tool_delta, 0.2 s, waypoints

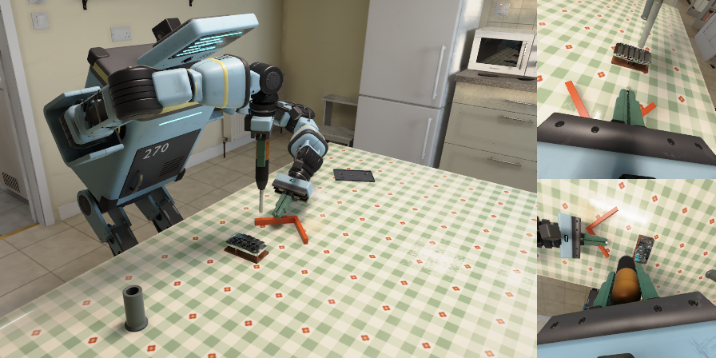R -5 418 1047, 0 100 0, -10 0 -99, 34. L 44 616 1115, -46 53 -71, -85 -4 52, 2. Base. Camera 1429, 1 41 91, 100 -3 0

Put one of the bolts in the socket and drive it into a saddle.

R500500499500500500466 L526505535501507504498 B500500500
